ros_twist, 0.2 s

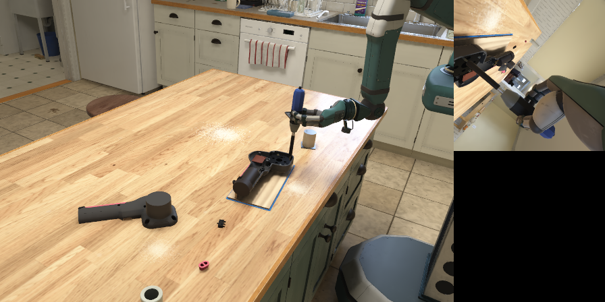R 459 371 200, 99 16 -2, -16 99 1, 26, tips 17 24 124, 24 65 125, 7 65 125. Base. Camera 85 1429 653, 44 -76 -47, -85 -52 4

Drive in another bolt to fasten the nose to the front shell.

twist: {linear: {x: 0.001, y: 0.001, z: -0.018}, angular: {x: 0.00, y: 0.00, z: 0.00}}
gripper: {position: 0.011}
thumb: {thumb_x: 0.000, thumb_y: 0.000, thumb_z: 0.000}
index: {index_x: 0.000, index_y: 0.000, index_z: 0.000}
middle: {middle_x: 0.000, middle_y: 0.000, middle_z: 0.000}
cmd_vel: {linear: {x: 0.000, y: 0.000}, angular: {z: 0.00}}
